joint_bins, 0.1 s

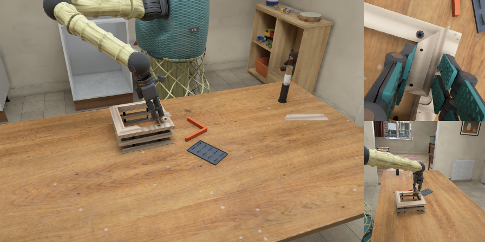R joints 122 70 44 106 -71 -63 -57, 672 -441 150, 3 26 -97, 99 -12 0, 32. Torso joints 649. Base. Camera 1705 -862 816, -74 39 -54, 46 89 1

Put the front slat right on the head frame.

126 125 128 124 130 129 126 68 128 128 128 128
